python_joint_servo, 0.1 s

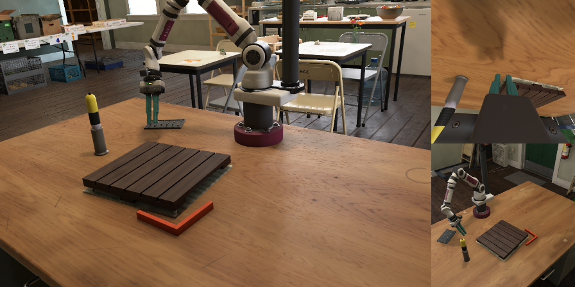R joints 73 36 110 22 56 41, 209 -307 82, 39 24 -89, -41 91 7, 12. Camera 1049 673 506, -71 -59 -38, -62 78 -7
arm.servo_j([1.267, 0.636, 1.913, 0.380, 0.974, 0.719])
arm.gripper.move(0.012)

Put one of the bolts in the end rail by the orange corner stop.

arm.servo_j([1.442, 0.722, 1.838, 0.332, 1.107, 0.466])
